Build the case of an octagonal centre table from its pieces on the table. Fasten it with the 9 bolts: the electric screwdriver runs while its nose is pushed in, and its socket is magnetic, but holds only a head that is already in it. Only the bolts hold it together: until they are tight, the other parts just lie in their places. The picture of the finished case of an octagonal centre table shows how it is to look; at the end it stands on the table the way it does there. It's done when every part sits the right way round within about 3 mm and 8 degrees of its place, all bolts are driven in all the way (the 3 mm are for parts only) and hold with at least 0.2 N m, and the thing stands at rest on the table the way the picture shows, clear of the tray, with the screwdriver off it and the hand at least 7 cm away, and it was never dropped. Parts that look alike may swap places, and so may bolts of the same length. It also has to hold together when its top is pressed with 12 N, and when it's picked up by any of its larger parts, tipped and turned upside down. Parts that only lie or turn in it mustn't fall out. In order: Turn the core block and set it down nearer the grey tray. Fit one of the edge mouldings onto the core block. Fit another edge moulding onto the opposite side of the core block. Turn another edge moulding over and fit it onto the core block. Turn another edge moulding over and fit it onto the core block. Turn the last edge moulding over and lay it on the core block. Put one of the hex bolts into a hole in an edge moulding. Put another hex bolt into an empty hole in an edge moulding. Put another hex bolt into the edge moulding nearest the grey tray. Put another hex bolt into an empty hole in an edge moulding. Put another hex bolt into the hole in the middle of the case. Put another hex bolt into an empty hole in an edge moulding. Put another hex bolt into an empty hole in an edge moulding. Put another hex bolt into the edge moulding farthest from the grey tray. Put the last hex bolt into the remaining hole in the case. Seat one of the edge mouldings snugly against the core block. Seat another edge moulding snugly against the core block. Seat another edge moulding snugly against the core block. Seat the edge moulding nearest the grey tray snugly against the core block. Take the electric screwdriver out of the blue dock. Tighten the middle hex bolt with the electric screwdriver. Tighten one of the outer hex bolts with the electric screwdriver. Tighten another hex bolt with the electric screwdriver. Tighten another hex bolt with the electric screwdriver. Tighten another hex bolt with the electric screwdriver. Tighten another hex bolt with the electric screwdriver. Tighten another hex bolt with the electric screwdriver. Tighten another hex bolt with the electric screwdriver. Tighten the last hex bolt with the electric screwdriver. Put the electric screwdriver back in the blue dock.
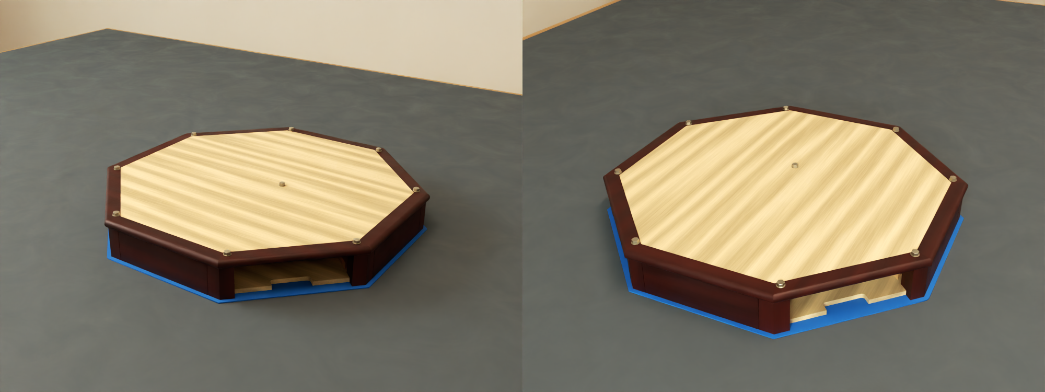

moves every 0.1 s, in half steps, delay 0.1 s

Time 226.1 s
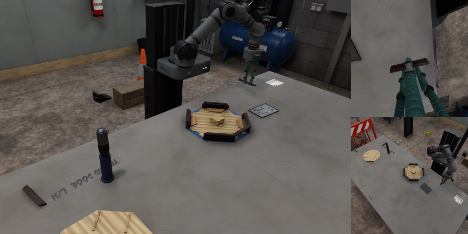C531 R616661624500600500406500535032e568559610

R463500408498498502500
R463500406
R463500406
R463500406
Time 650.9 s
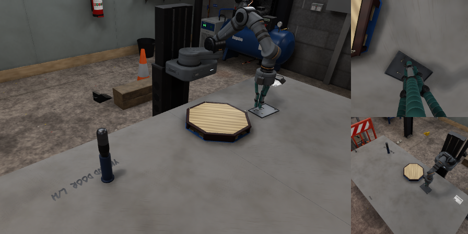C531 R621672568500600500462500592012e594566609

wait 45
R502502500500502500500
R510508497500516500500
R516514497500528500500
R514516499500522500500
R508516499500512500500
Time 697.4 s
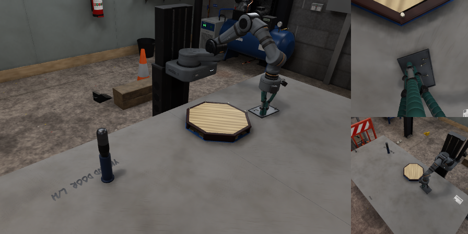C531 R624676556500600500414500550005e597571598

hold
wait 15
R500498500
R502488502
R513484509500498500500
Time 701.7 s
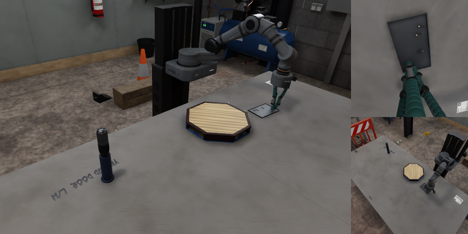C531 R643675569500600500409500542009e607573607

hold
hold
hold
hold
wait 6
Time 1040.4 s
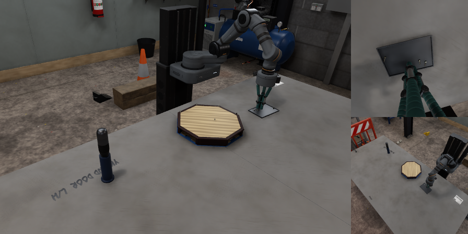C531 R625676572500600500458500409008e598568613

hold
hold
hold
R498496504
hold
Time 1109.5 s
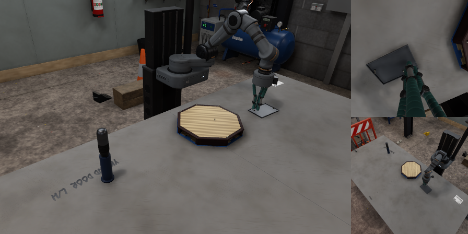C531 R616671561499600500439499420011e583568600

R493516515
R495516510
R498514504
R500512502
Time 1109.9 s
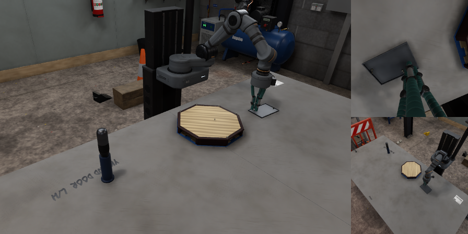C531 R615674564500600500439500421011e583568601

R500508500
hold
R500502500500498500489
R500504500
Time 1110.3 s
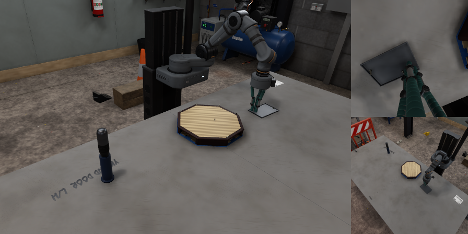C531 R615676564500600500439500420011e583569601

R500504500500500500500
R498502498
hold
hold
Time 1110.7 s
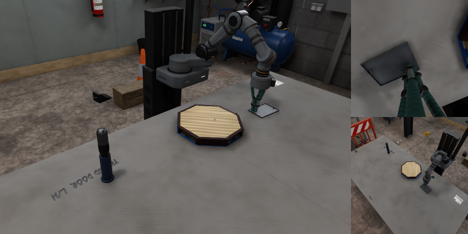C531 R615676564500600500440500420005e583569601

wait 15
R500500500
R500492500500498500500
R502486500500490500500
R502488500500474500500
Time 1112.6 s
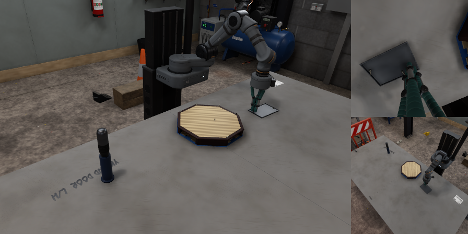C531 R615675564500600500440500420005e583568601

R500496502500468500500
R500504500500478500500
R500508500500488500500
R500508500
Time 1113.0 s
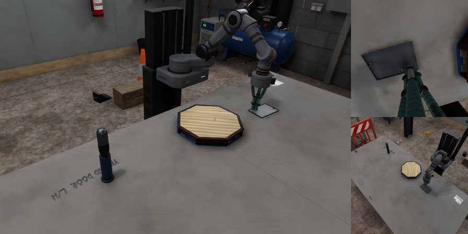C531 R615674564500600500456500410005e583568601

R498506502
R498506502
R500504502500500500514
R500502502
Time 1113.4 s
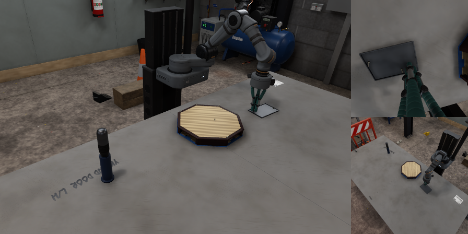C531 R615676564500600500458500409005e583568601

hold
hold
R498504502500500500490
R498504502500500500490
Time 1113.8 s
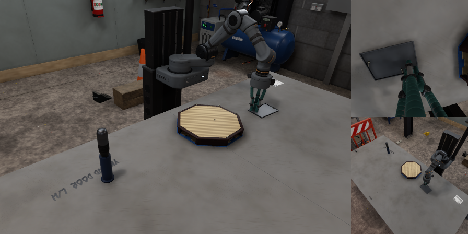C531 R615676564500600500458500409019e583568601

R496504502502502502490
R496502502
R498500502500500500500
R498500502
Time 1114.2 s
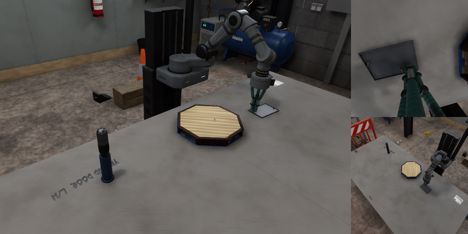C531 R615676565499600501457500410006e583568601

R498500502
R498500504
hold
hold
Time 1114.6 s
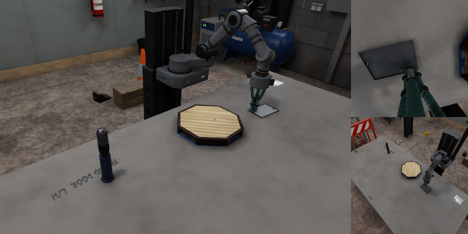C531 R614676565500600500458500409007e583568601

hold
hold
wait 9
R498498504
hold
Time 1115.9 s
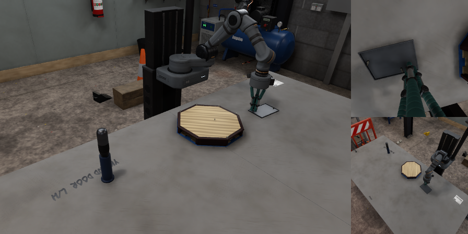C531 R614676565500600500458500409007e583568601

R498496502
R496496502
R496496504
hold
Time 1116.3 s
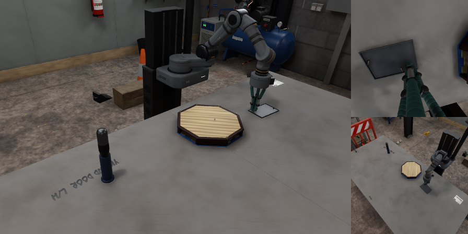C531 R614675565500600500458500409007e582567602

R498498504
R498498506
R496498506
R496498504
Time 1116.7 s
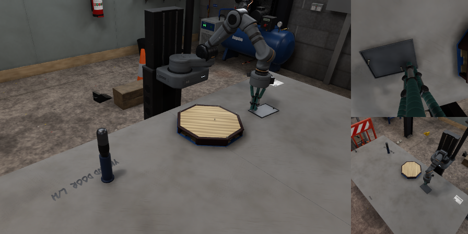C531 R614674565500600500458500409007e582567602

R498498502
hold
R500498502
hold
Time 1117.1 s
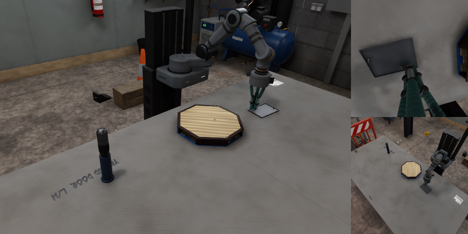C531 R614674566500600500458500409007e582567602

R498500502
hold
hold
hold
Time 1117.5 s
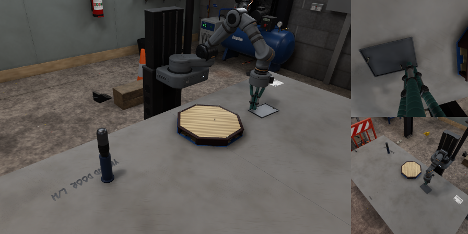C531 R614674566500600500458500409007e582566603

R500502500500500500497
hold
hold
R500500500500500500506
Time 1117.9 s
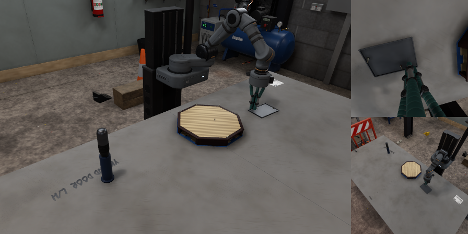C531 R614674566500600500458500409007e582566603

hold
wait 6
R500498500
R500496500
R500492500
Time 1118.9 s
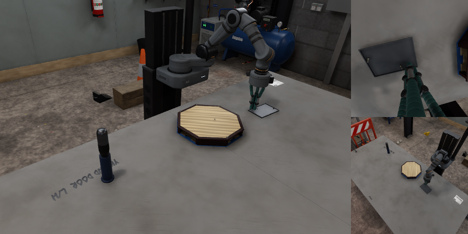C531 R614674566500600500458500409006e582566603

R500488500
R500488500
R500492500
R500496500
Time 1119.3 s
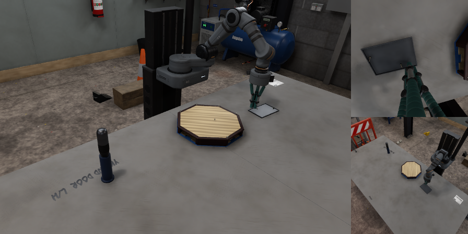C531 R614672566500600500458500409006e581565603

hold
hold
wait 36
R500496500
R498478498
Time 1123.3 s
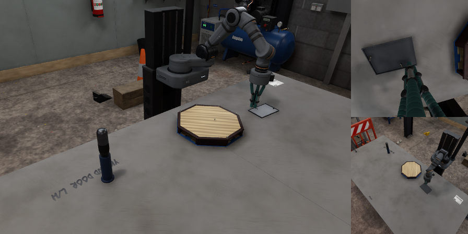C531 R614671566500600500458500409006e581565603

R498460494
R493452486
R490454475
R481464457
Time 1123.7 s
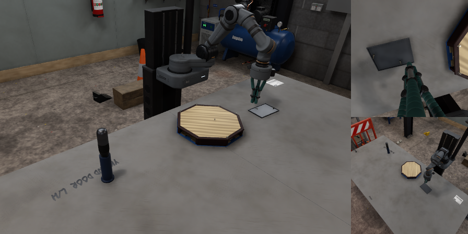C531 R612662564500600500458500409006e578563605

R474474442
R466486424
R462496413
R459502409e489522437
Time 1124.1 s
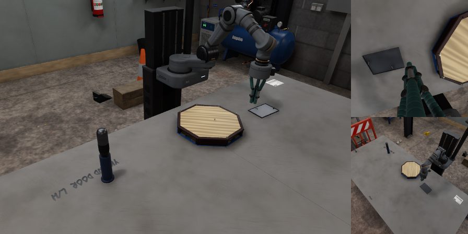C531 R606657550500600500458500409006e575562597

R459502409
R459500409
R461500407
R459500407
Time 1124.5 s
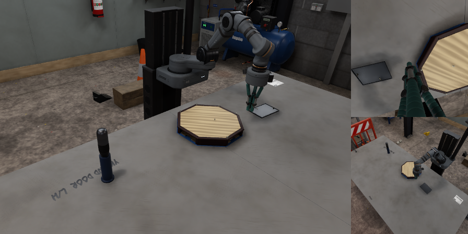C531 R597658530499600501458500409006e573567582

R459500409
R459500409
R464502412
R473510434
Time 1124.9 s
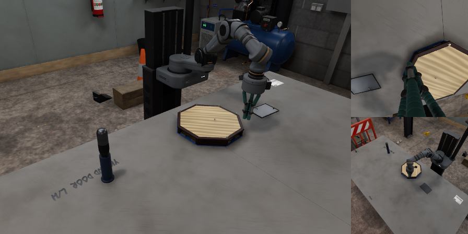C531 R588658510499600501458501409006e568573566

R483520459
R493526480
R497528492
R500518498
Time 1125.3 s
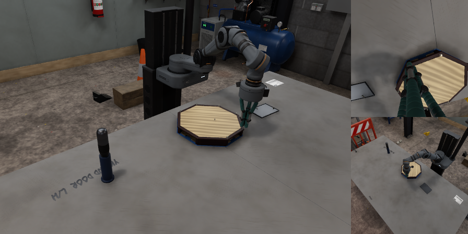C531 R585662502500600501458500409006e565578556

hold
hold
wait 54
R498502500
R496502504
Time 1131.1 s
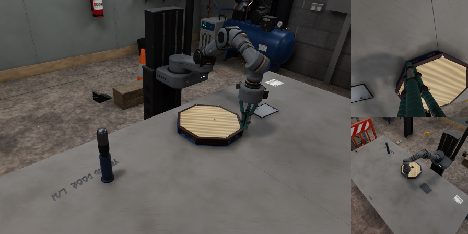C531 R585664502500600500458500409006e566579556

R496502504
R496502504
R498504502
R500504502
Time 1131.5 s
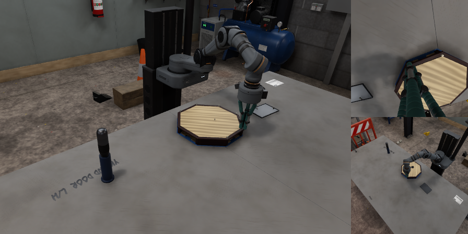C531 R584664502500600500458500409006e565578557

R500504500
hold
R500502500
R500504500
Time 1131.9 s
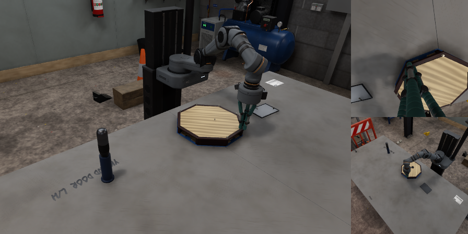C531 R584665503500600500458500409006e565578557

hold
hold
R500500500
hold
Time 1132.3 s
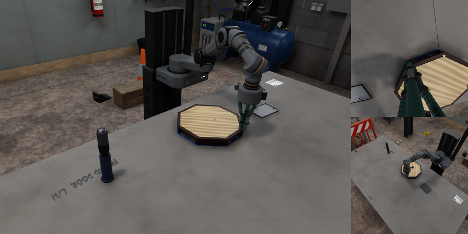C531 R584666503500600500458500409006e565579557

hold
hold
hold
hold
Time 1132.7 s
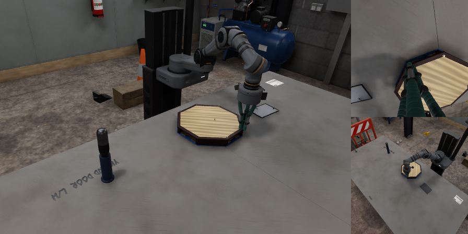C531 R584666503500600500458500409006e565579557

hold
hold
hold
hold
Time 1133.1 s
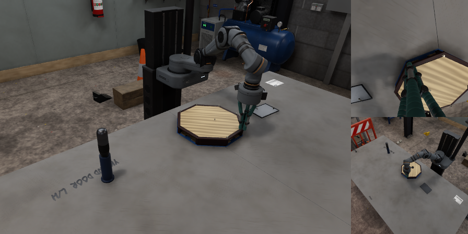C531 R584666503500600500458500409006e565579557

hold
hold
hold
hold
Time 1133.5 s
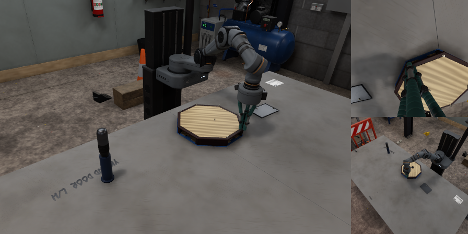C531 R584666503500600500458500409006e565579557

hold
hold
hold
hold
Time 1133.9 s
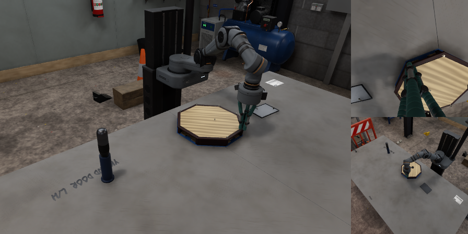C531 R584666503500600500458500409006e565579557

hold
hold
hold
hold
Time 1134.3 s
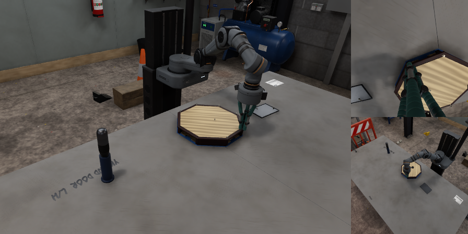C531 R584666503500600500458500409006e565579557

R500500500500500500514
R500500500500500500503
hold
hold
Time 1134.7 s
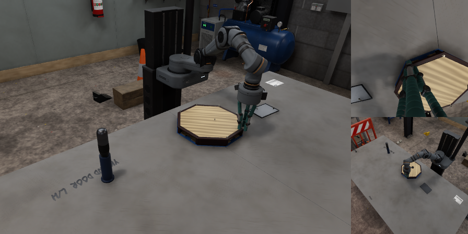C531 R584666503500600500458500409016e565579557

hold
hold
hold
hold
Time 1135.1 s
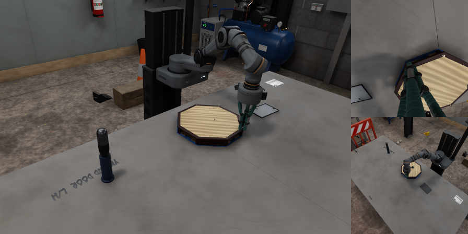C531 R584666503500600500458500409008e565579557

hold
R500500502
R498498502
R498498504
